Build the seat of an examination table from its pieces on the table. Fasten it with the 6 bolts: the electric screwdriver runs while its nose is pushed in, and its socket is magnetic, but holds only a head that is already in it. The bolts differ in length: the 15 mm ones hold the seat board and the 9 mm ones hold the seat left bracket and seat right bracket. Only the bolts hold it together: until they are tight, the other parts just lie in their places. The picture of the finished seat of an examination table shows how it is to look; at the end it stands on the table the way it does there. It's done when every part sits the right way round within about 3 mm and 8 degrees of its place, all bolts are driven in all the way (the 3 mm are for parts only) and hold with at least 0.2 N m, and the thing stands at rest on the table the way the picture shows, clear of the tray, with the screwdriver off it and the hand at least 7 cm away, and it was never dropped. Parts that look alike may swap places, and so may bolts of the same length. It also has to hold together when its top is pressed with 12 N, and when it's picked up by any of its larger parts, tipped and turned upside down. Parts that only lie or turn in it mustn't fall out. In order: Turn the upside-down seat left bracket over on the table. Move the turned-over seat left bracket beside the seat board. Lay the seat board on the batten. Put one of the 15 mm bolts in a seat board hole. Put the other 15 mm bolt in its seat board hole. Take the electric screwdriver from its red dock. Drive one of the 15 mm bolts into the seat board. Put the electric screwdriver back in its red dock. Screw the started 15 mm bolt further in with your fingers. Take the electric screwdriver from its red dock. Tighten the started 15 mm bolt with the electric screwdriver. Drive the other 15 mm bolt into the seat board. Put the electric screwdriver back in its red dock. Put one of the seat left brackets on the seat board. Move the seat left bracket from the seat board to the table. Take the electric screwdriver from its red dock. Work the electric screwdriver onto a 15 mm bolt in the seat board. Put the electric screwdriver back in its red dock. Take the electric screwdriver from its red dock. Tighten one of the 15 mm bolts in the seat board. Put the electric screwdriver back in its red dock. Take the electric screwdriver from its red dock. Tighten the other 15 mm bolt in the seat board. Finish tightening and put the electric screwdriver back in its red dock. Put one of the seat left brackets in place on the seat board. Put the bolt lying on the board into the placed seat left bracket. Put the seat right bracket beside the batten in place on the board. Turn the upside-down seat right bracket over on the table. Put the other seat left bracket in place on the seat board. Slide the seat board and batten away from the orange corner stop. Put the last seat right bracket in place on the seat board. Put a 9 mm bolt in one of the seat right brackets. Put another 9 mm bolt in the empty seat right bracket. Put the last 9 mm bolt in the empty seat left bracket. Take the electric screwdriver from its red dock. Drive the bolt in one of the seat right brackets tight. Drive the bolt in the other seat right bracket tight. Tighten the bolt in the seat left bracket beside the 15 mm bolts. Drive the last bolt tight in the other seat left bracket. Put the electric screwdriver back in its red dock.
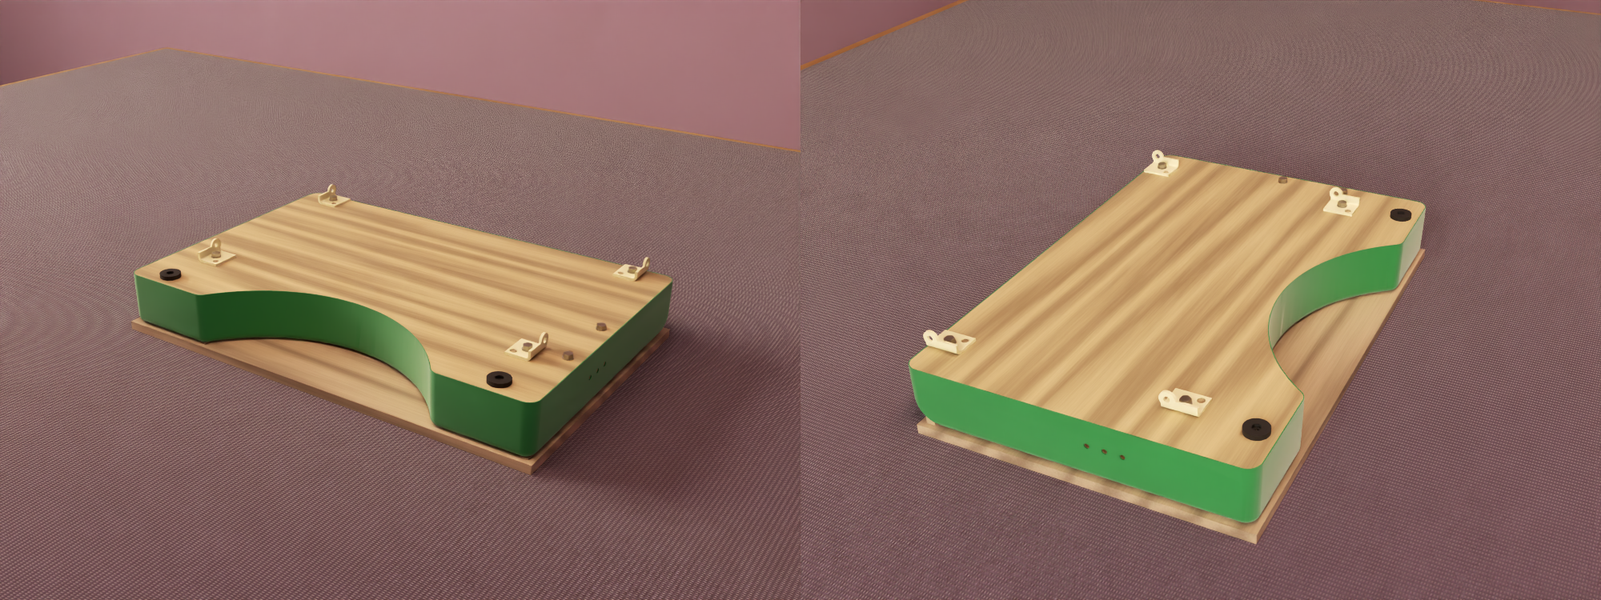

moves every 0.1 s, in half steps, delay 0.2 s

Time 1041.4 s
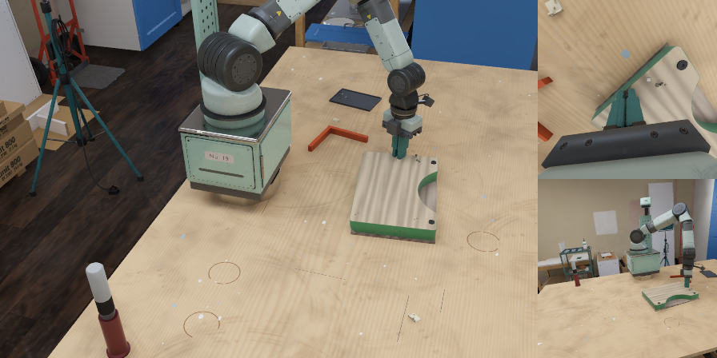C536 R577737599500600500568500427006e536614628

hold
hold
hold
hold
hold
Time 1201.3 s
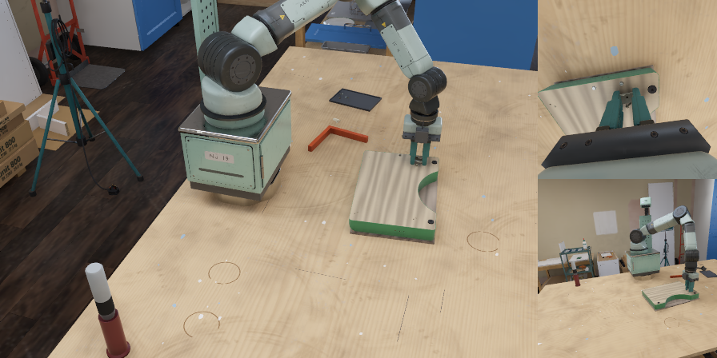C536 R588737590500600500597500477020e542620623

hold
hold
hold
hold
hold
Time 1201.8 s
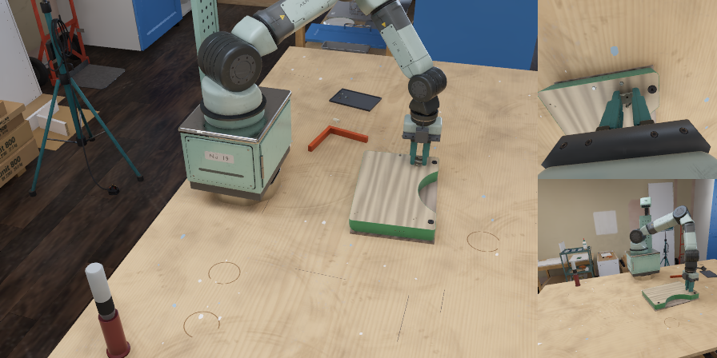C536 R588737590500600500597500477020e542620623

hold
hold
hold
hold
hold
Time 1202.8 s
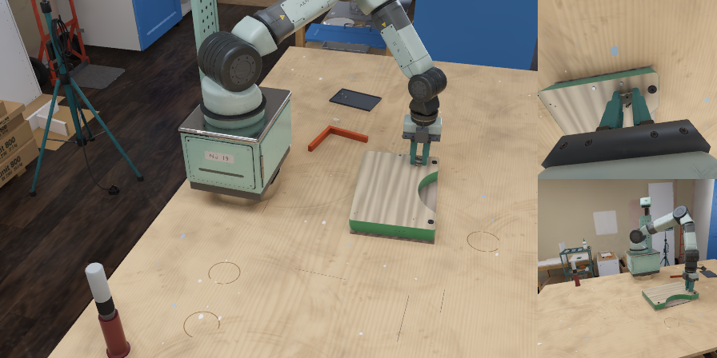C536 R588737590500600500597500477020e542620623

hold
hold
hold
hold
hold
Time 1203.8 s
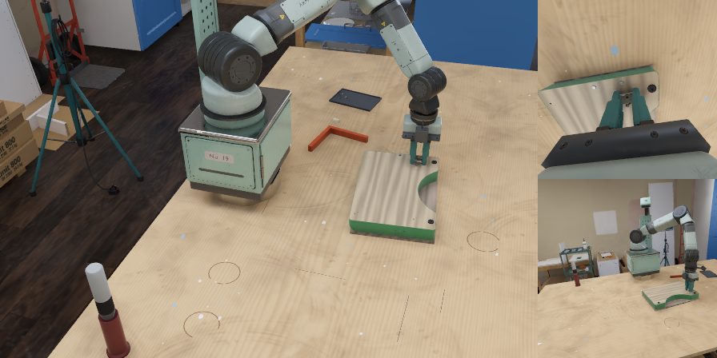C536 R588735590500600500597500477020e541618623

R500452500
R500456500
R501466502
R500480500
hold
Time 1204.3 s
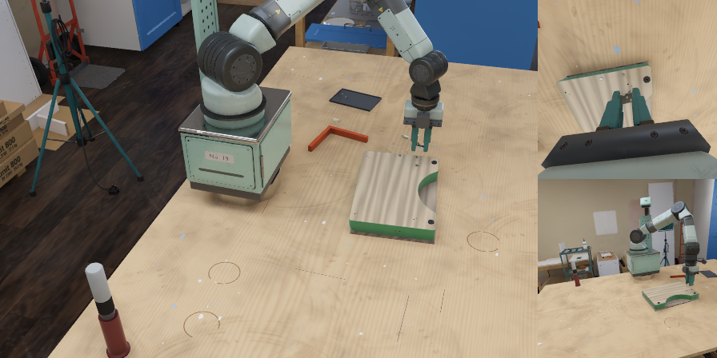C536 R588724590501600500597499477020e537611624

hold
hold
hold
hold
hold
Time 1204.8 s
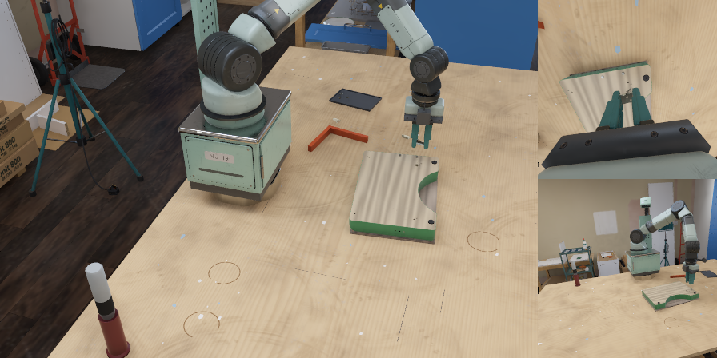C536 R588723590500600500597500477020e537611624

hold
hold
hold
hold
hold
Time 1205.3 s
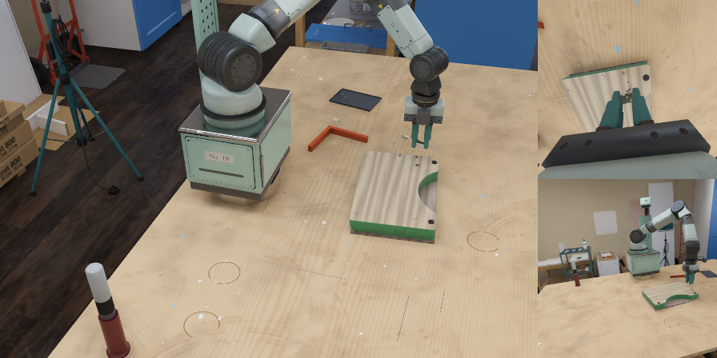C536 R588723590500600500597500477020e537611624

hold
hold
hold
hold
hold
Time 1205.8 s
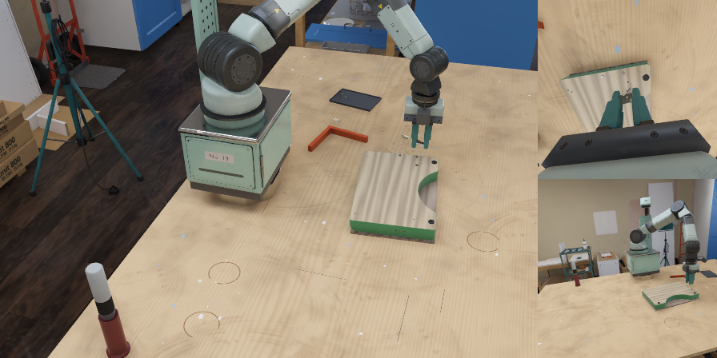C536 R588723590500600500597500477020e537611624

hold
hold
hold
hold
hold
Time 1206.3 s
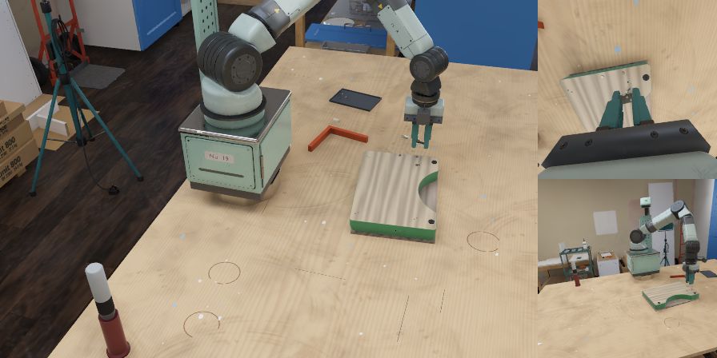C536 R588723590500600500597500477020e537611624

hold
hold
hold
hold
hold
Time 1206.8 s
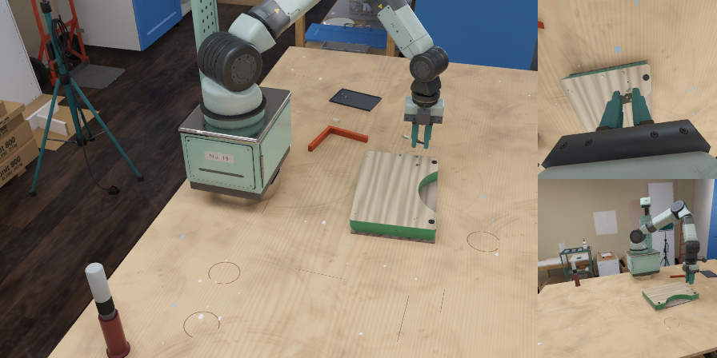C536 R588723590500600500597500477020e537611624

hold
hold
hold
hold
hold
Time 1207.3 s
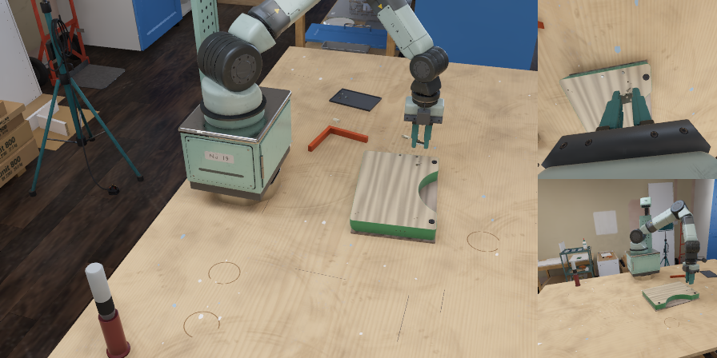C536 R588723590500600500597500477020e537611624

hold
hold
hold
hold
hold
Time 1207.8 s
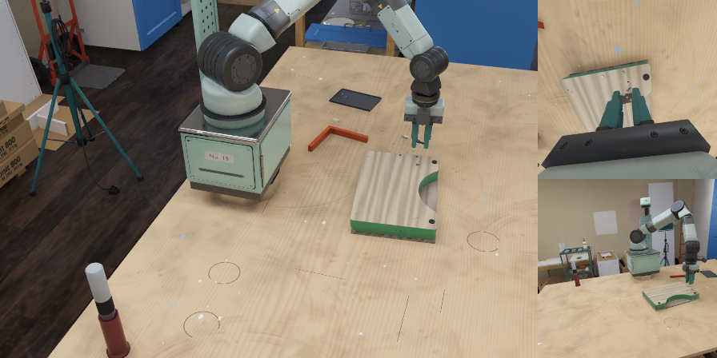C536 R588723590500600500597500477020e537611624

hold
hold
hold
hold
hold
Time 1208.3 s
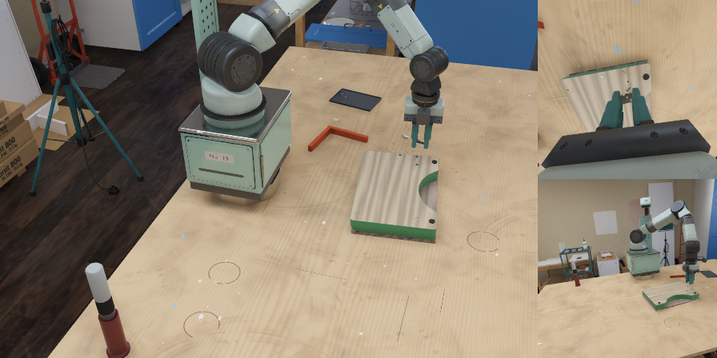C536 R588723590500600500597500477020e537611624

hold
hold
hold
hold
hold
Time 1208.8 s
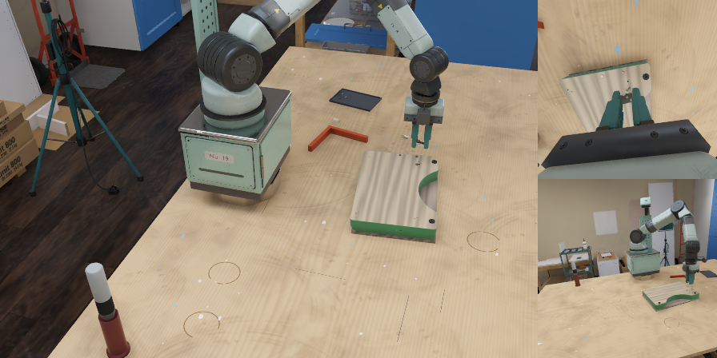C536 R588723590500600500597500477020e537611624

hold
hold
hold
hold
hold
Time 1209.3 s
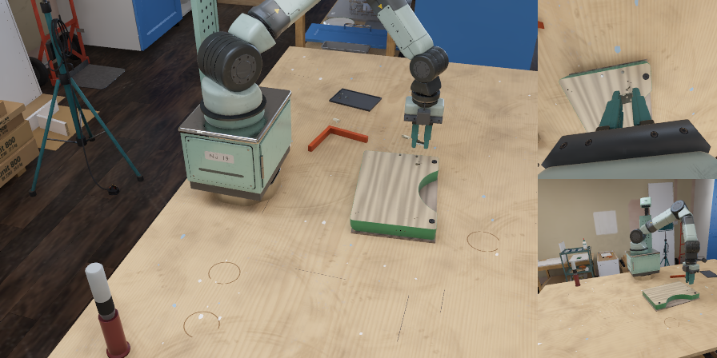C536 R588723590500600500597500477020e537611624

hold
hold
hold
hold
hold
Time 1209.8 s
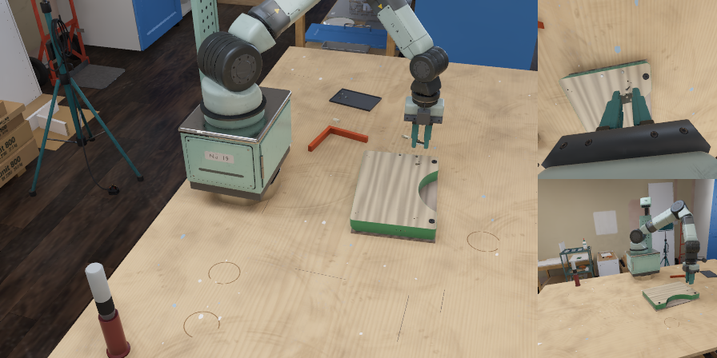C536 R588723590500600500597500477020e537611624

hold
R490502501
R473504501e489492510
R455504503
R441504502
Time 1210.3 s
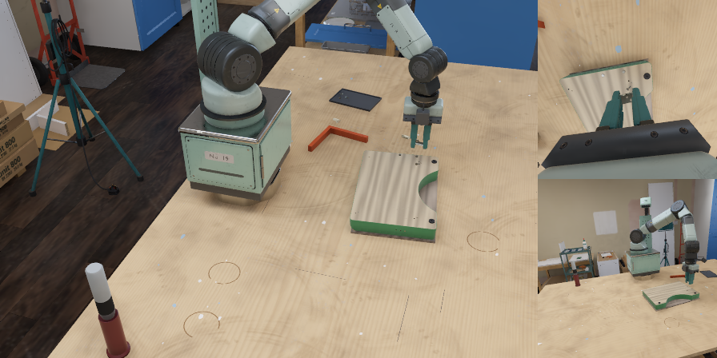C536 R585724590500600500597500477020e536610624

R435504502
R435506502
R436506504
R436508504
R444520503
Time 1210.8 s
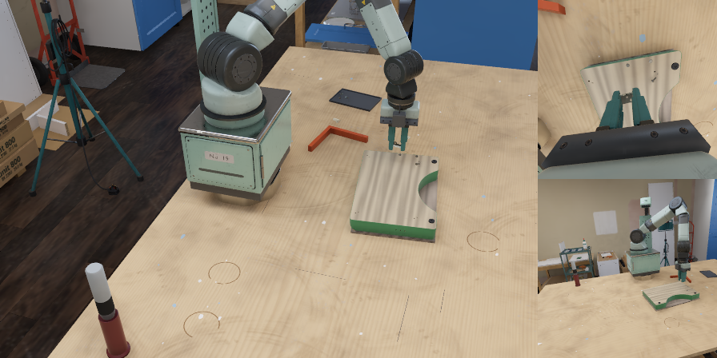C536 R570725591501600500597499477020e531603624

R456536501e511508496
R471544497
R485538499
R496526499
R501518502
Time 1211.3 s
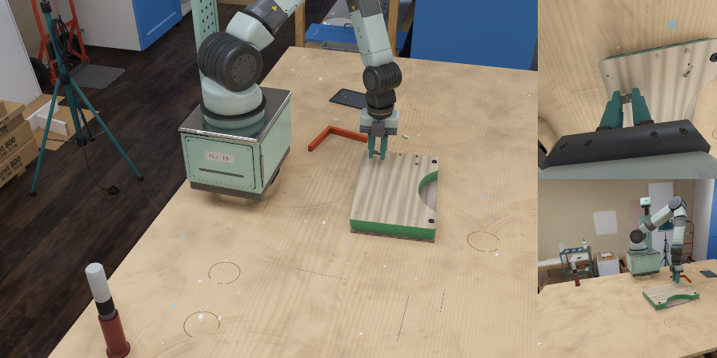C536 R560733591500600499597500477020e533604623

R502512499
R500508500
R500506500
R501506502
hold
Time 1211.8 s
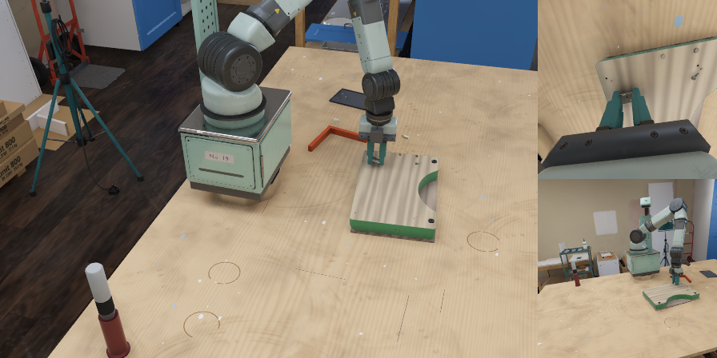C536 R560736591500600499597500477020e535606622

R500504500500500500515
R500504500500500500507
hold
hold
hold
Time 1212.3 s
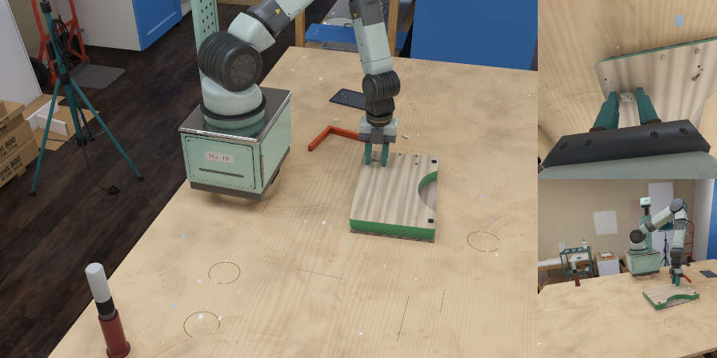C536 R559737591500600500597500477028e535607622

hold
hold
hold
hold
hold
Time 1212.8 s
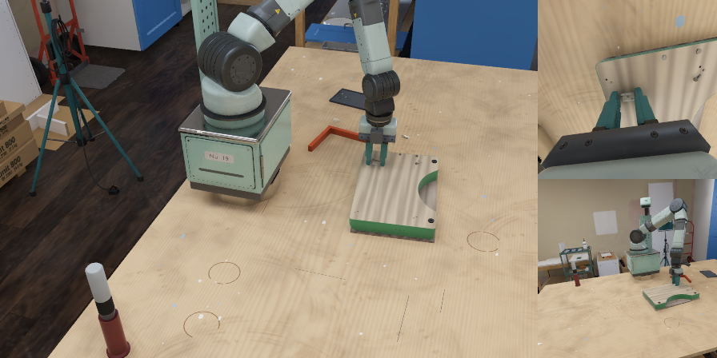C536 R559737591500600500597500477027e535607622

hold
hold
hold
hold
hold
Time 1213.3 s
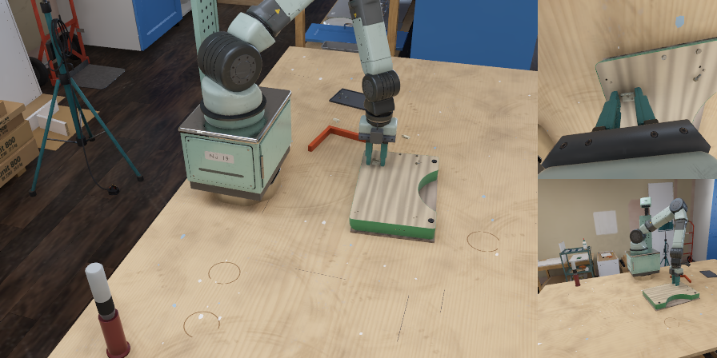C536 R559737591500600500597500477027e535607622

hold
hold
hold
hold
hold
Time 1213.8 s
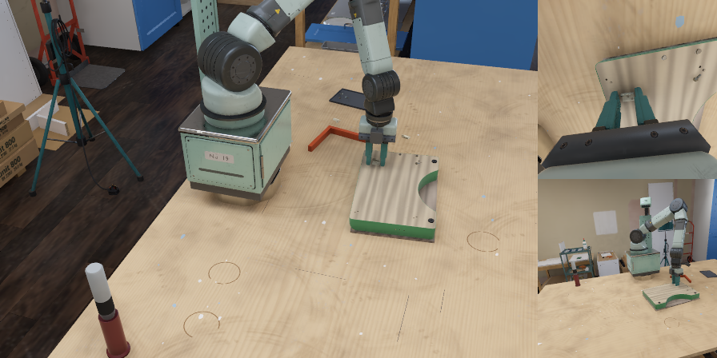C536 R559737591500600500597500477027e535607622

hold
hold
hold
hold
hold
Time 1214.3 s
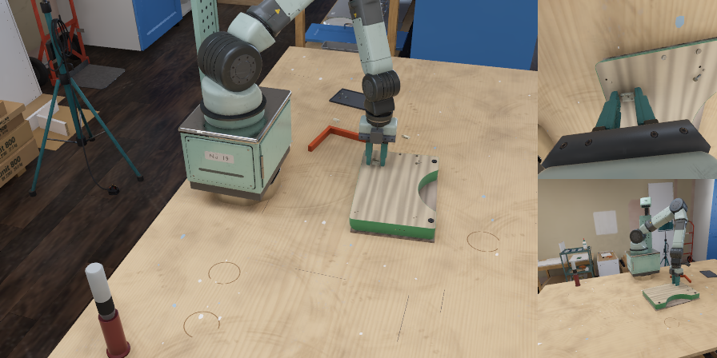C536 R560737591500600500597500477027e535607622

hold
hold
hold
hold
hold
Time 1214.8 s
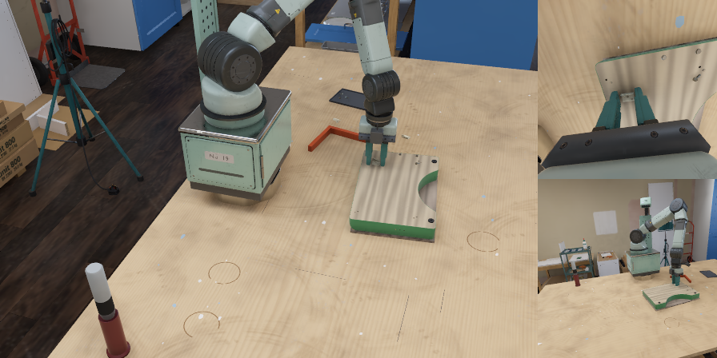C536 R560737591500600500597500477027e535607622

hold
hold
hold
hold
hold
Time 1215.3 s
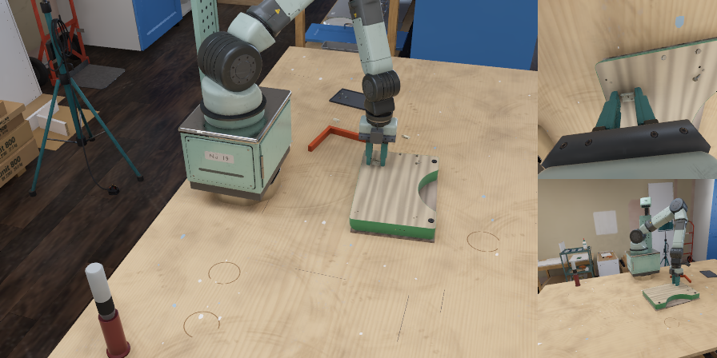C536 R560737591500600500597500477027e535607622

hold
hold
hold
hold
hold
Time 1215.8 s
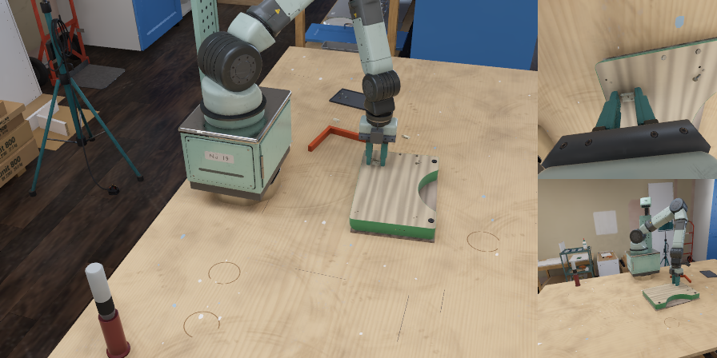C536 R560737591500600500597500477027e535607622

hold
hold
hold
hold
hold
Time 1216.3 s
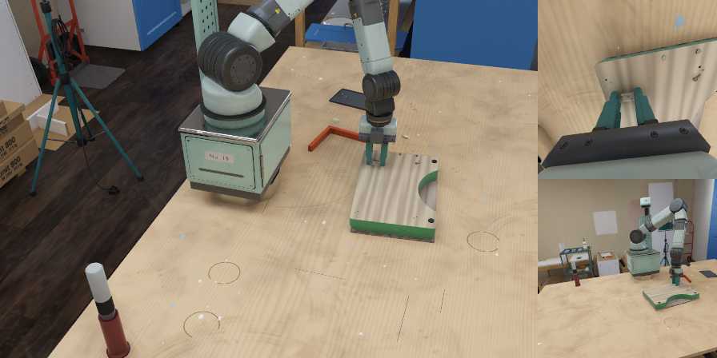C536 R560737591500600500597500477027e535607622

hold
hold
hold
hold
hold
